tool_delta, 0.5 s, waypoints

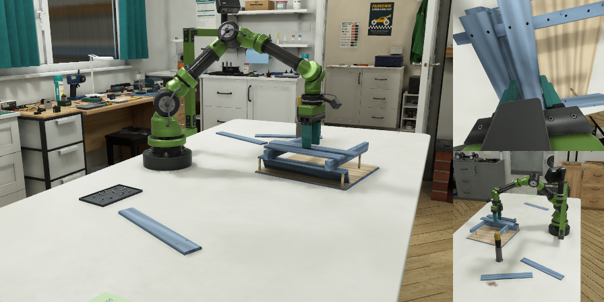R 269 324 1421, 1 100 0, 60 -1 80, 49. Camera 430, 0 24 97, 100 0 0

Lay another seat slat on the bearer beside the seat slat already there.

R523308458500501509513
